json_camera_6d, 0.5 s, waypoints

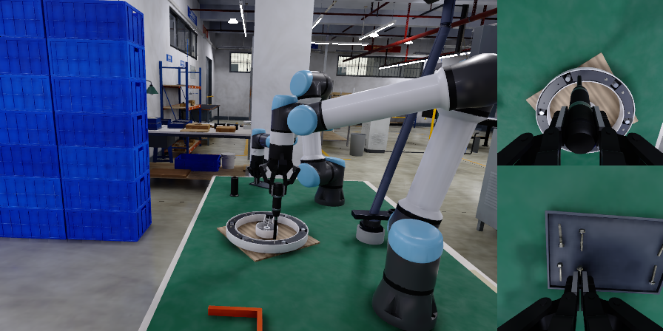R 48 84 1885, -3 98 22, 84 14 -52, 2. L 95 75 1049, -5 97 24, -100 -5 0, 29. Camera 542, 3 -97 -23
{"right": {"position": [0.048, 0.084, 1.885], "rotation": [0.540, -0.165, 0.826, 0.841, 0.144, -0.521], "gripper": 0.002}, "left": {"position": [0.095, 0.075, 1.049], "rotation": [-0.014, 0.238, -0.971, -0.999, -0.054, 0.001], "gripper": 0.029}}

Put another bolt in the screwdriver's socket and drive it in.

{"right": {"position": [0.061, 0.048, 1.835], "rotation": [0.642, -0.294, 0.708, 0.750, 0.047, -0.660], "gripper": 0.000}, "left": {"position": [0.095, 0.085, 1.052], "rotation": [-0.013, 0.241, -0.970, -0.999, -0.050, 0.001], "gripper": 0.000}}
